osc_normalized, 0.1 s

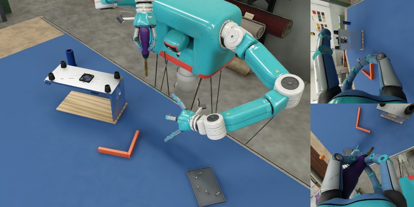R 425 117 357, 29 33 -90, -95 1 -30, 24, tips 0 -22 121, 16 0 118, 0 15 119, -21 0 120. L 442 264 120, 7 -92 -39, -81 17 -55, 0, tips 0 4 110, 86 0 116, 0 -5 110, -90 0 114. Base. Camera 1054 800 910, -53 -53 -66, -71 70 1

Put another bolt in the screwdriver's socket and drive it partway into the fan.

[0.000, 0.000, 0.000, 0.000, 0.000, 0.000, 0.86, 0.000, 0.000, 0.000, 0.000, 0.000, 0.000, -0.006, -0.006, -0.007, 0.000, 0.000, 0.000, -0.015, -0.085, 0.005, -0.103, 0.091, 0.031, 1.00, 0.000, 0.000, 0.000, 0.000, 0.000, 0.000, 0.000, 0.000, 0.000, 0.000, 0.000, 0.000, 0.000, 0.000, 0.000]
